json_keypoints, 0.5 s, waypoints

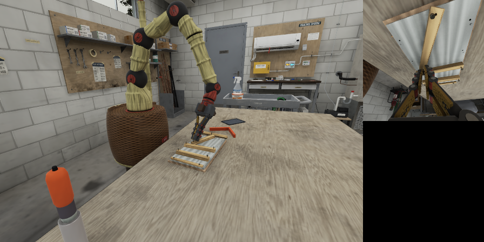R 440 -87 815, -18 -54 -82, 95 -32 0, 6. Base. Camera 712 -817 1141, -41 86 -29, 91 42 -3
{"arm": {"points": [461.2, -22.0, 914.1, 427.3, -82.7, 815.4, 451.9, -90.9, 815.4]}, "base": [0.0, 0.0, 0.000]}

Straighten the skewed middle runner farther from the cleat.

{"arm": {"points": [461.7, -21.5, 917.5, 429.0, -82.8, 819.0, 451.2, -90.2, 819.0]}}
